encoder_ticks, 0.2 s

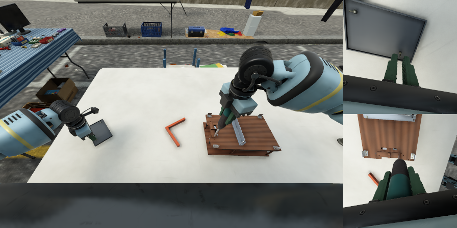R joints 97 46 -71 116 -95 103 -37, 435 -205 237, 0 -1 -100, -97 -26 0, 33. L joints 63 61 -60 96 68 -80 161, 455 403 40, 0 0 -100, -76 -65 0, 11. Torso joints 456. Base. Camera 158 0 605, 62 0 -78, 0 -100 0
3149,2567,1237,3364,966,3216,1629,33,2770,2746,1369,3140,2820,1135,3883,11,456,0,0,2048

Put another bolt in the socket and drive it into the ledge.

3145,2568,1235,3364,962,3212,1628,0,2771,2746,1370,3141,2820,1133,3883,12,456,0,0,2048
